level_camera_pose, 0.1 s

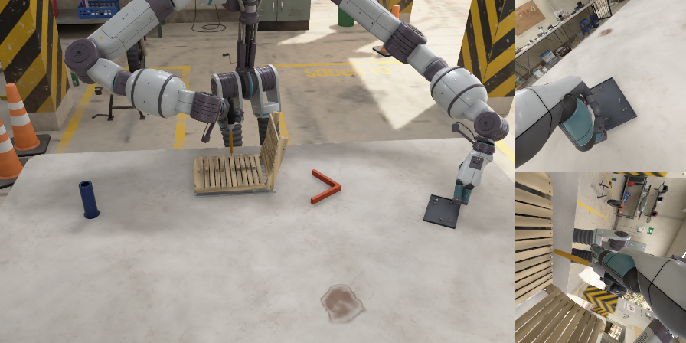R -29 796 1565, 84 43 33, -42 14 90, 0, tips 86 117 98, 31 58 101, 7 49 87. L 641 941 1292, -7 99 10, 42 -7 91, 0, tips 24 -44 133, 27 -73 135, 9 -54 93. Base. Camera 966, 0 54 84, 100 0 0
R493699641584543533458514590000t500500500i500500500m500500500 L660735573493599510542493591000t500500500i500500500m500500500 B500500500

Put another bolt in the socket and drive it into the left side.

R492699641584543533458514590000t497501501i500499495m501502494 Lm500500499
